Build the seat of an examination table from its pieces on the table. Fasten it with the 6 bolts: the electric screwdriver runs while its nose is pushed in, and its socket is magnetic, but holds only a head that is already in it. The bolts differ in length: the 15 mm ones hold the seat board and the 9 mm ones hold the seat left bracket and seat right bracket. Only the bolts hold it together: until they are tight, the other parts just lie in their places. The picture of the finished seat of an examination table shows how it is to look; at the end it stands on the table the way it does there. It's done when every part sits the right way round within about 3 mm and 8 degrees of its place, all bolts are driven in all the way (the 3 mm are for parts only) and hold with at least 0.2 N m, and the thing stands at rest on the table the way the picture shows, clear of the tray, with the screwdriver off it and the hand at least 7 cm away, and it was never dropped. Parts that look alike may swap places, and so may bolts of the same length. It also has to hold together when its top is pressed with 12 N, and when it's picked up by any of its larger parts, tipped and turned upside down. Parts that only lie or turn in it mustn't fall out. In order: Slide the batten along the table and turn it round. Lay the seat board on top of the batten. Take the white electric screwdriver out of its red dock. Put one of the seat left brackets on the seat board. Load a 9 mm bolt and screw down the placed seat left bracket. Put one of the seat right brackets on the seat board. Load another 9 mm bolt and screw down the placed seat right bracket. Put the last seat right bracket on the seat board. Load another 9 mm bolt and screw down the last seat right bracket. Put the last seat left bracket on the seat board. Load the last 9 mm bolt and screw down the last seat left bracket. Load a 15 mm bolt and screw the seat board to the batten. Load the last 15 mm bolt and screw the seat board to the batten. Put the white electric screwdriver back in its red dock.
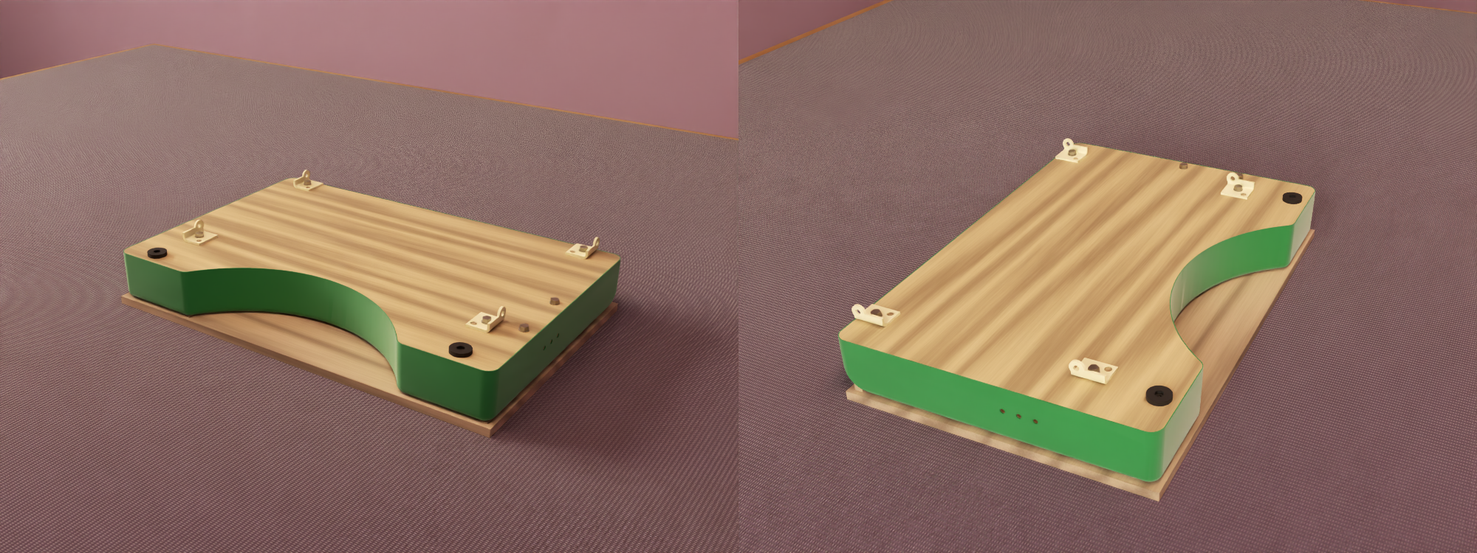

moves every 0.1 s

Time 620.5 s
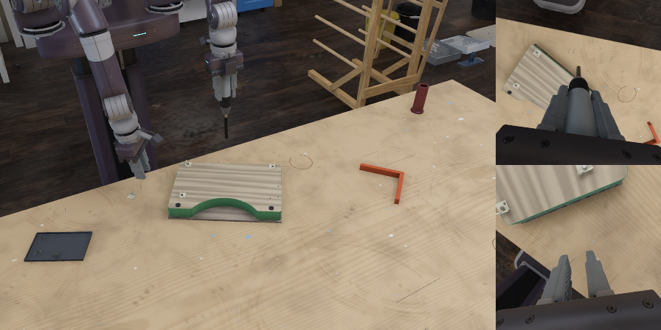C538 R422705501510599506477508403024e399583517 L485663537500600499589501546032e465547569

R460509503495506508500 L542501522
R474512501496505506500 L538500520
R489514501497503504500 L533500519501500500500
R497511500 L525499515
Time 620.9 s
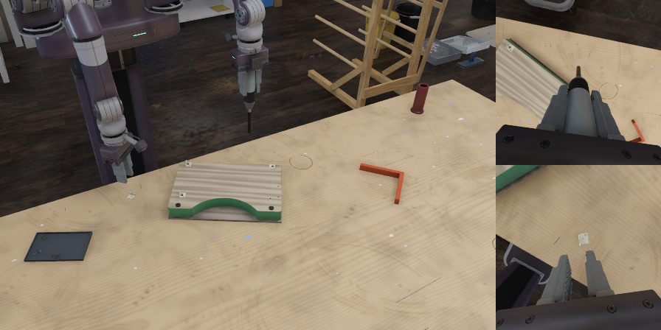C538 R411710501501600501470501405024e398585515 L502664545499600500589501546032e475549574

R499506500499501501500 L516499510
R498503500 L509499507
L505499504
hold
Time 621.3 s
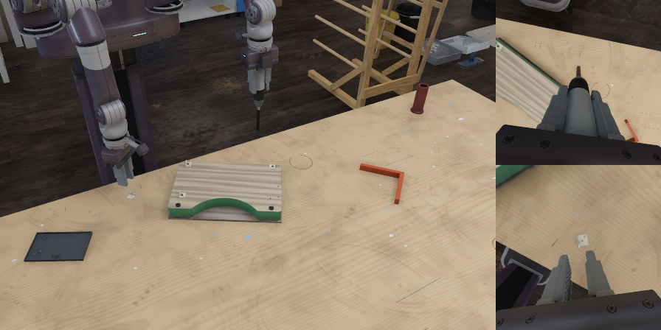C538 R411712501500600500469500405024e399587515 L508664548499600500589501546032e478550576

hold
hold
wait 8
R499501500
R498510499
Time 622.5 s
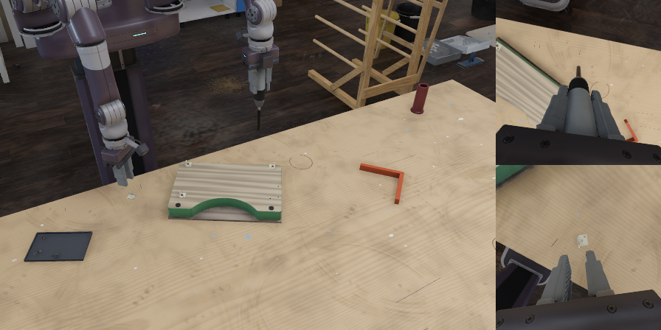C538 R411712501500600500469500405024e399587515 L508664548500600500589500546032e478550576

R496519498
R496522499
R497519501
R497513501
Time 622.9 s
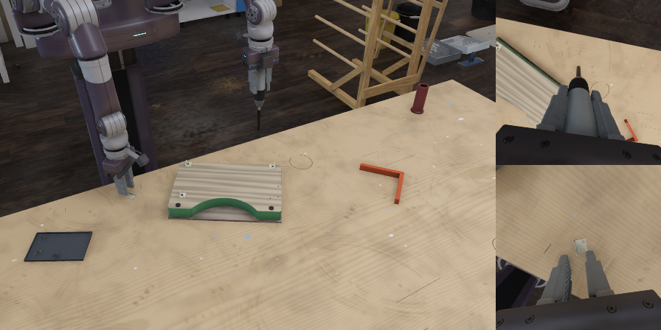C538 R410721501500600500469500405024e399596514 L508664548500600500589500546032e478550576

R498507501
R499503501
hold
hold
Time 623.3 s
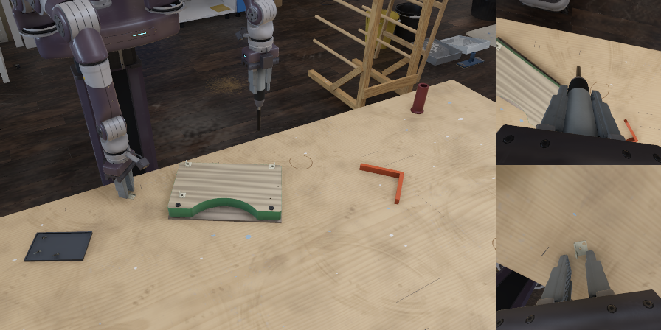C538 R410723501500600500469500405024e398598514 L508664548500600500589500546032e478550576

R499499500500500500476
hold
hold
hold
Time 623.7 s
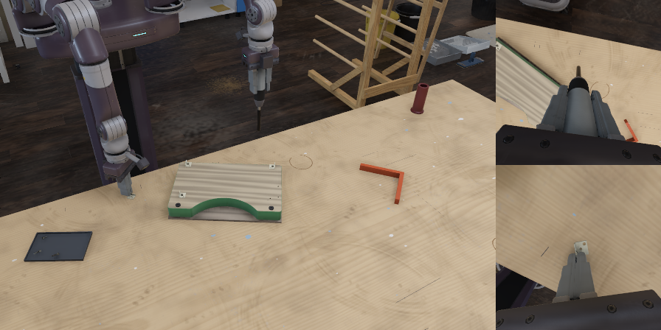C538 R410723501500600500469500405000e398598514 L508664548500600500589500546032e478550576

hold
hold
hold
hold
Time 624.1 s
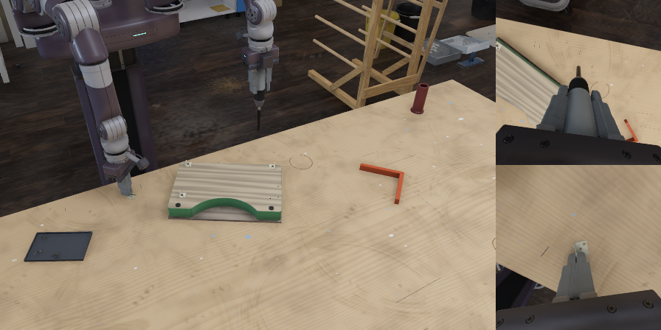C538 R410723501500600500469500405000e398598514 L508664548500600500589500546032e478550576

hold
hold
hold
hold
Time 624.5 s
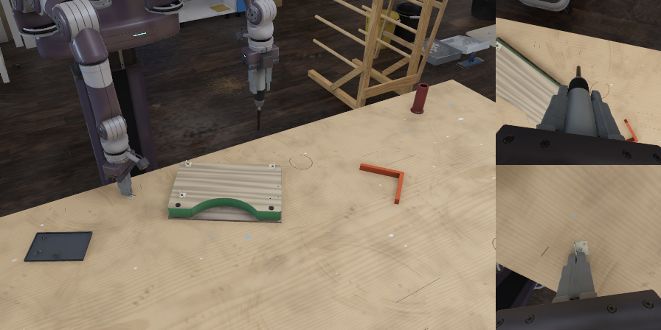C538 R410723501500600500469500405000e398598514 L508664548500600500589500546032e478550576

hold
hold
hold
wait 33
R499495501
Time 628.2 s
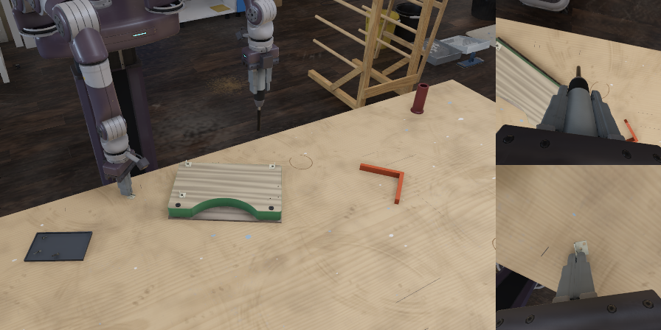C538 R409723501500600500469500405000e398598514 L508664548500600500589500546032e478550576

R499485502501497500500
R499479503502487501500
R499479502502472501500
R499480501503460501500
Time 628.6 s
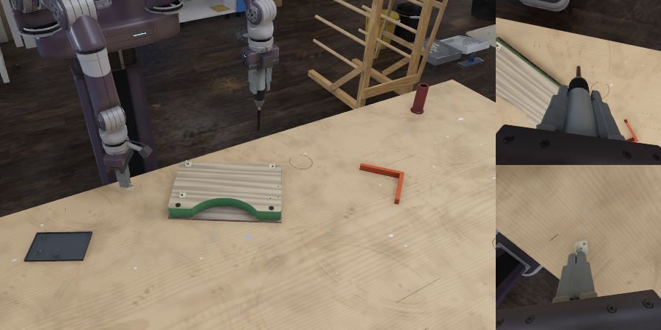C538 R409715502499600502498502400000e398591515 L508664548500600500589500546032e478550576

R499479501503455501500
R501480500502454500500
R503483500502454499500
R505487501502455498500
